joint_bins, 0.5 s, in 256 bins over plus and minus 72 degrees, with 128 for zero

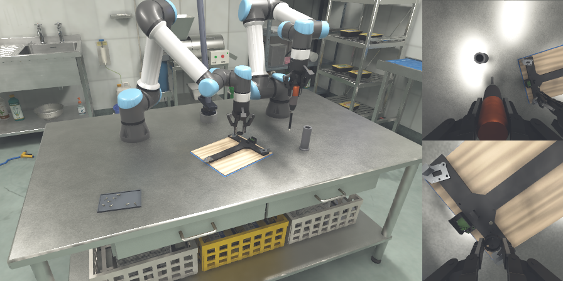R joints 48 16 115 131 90 -114, 302 51 73, 0 -1 -100, -31 -95 1, 29. L joints 3 -21 120 99 90 3, 391 270 263, 0 0 -100, 0 -100 0, 35. Camera 1451 -522 700, -82 31 -48, 35 94 0

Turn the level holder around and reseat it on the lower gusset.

128 128 129 129 127 73 1 128 128 128 128 128 128 1
